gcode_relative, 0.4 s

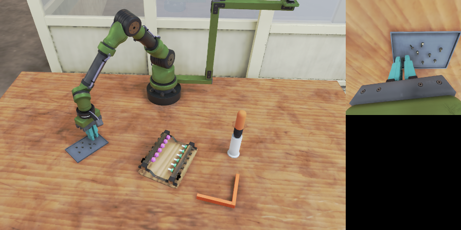R 309 -276 15, 0 0 -100, 86 -51 0, 12. Camera 1109 109 884, -74 -4 -68, -6 100 0

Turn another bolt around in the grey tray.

G91 G1 X0.0 Y1.0 Z7.0 A0.0 B0.0 C0.0 S26.0
